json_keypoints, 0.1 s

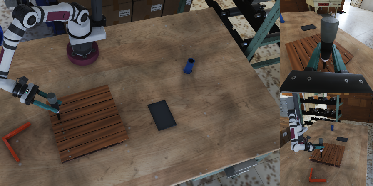R 392 -185 174, 54 78 -33, 82 -57 0, 29. Camera 1003 -117 1210, -47 24 -85, 32 94 8
{"arm": {"points": [327.1, -277.9, 213.5, 371.3, -170.7, 173.7, 411.9, -198.9, 173.7]}}

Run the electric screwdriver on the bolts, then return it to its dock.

{"arm": {"points": [320.8, -273.9, 214.2, 384.0, -179.4, 174.4, 399.8, -192.2, 174.4]}}
